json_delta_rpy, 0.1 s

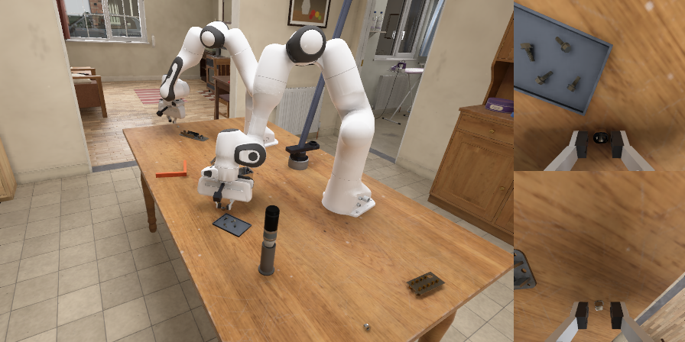R 427 -754 54, 0 0 -100, 48 -88 0, 24. L 500 201 20, 14 16 -98, 76 -65 0, 24. Camera 879 1028 630, -47 -76 -45, -87 50 6

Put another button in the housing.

{"left": {"position": {"x": -0.2, "y": -0.5, "z": 6.7}, "rotation": {"roll": 0.1, "pitch": 0.7, "yaw": -3.1}}}
